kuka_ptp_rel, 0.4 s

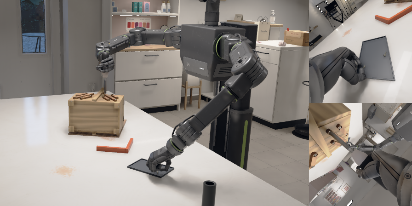R joints 76 77 -88 107 -16 43 -1, 504 -204 290, 78 60 -18, -62 77 -16, 0, tips 13 39 102, 17 47 104, 4 28 98, -11 39 103, -24 40 91. L joints 84 63 -131 84 -24 17 118, 489 335 12, -11 -19 -98, -87 49 0, 4, tips 14 -28 90, 15 -51 92, 5 -37 62, -8 -34 55, -18 -33 50. Torso joints 728. Base. Camera 1152 1484 622, -47 -84 -26, -88 48 4

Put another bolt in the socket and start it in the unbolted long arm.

R: SET_middle({middle_x 0.0, middle_y -1.0, middle_z -1.2})
L: PTP_REL {A1 -2.19, A2 -0.49, A3 1.61, A4 -1.01, A5 0.74, A6 -0.16, A7 -1.21}
L: GRIP(3.8)
